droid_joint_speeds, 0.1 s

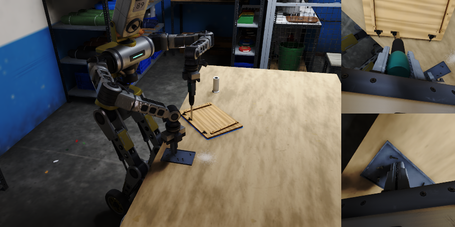R joints 90 37 -118 90 -90 62 68, 467 -190 15, 0 1 -100, 25 97 1, 2. L joints 94 32 -87 110 94 -94 -46, 389 88 193, 0 1 -100, 82 -57 0, 36. Torso joints 372. Base. Camera 1139 -1091 888, -52 69 -51, 81 59 -4

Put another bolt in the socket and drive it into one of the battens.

[0.00, 0.00, 0.00, 0.00, 0.00, 0.00, 0.00, 1.00, 0.00, 0.00, 0.00, 0.02, 0.00, 0.00, 0.02, 0.77, 0.000, 0.000, 0.000, 0.00]
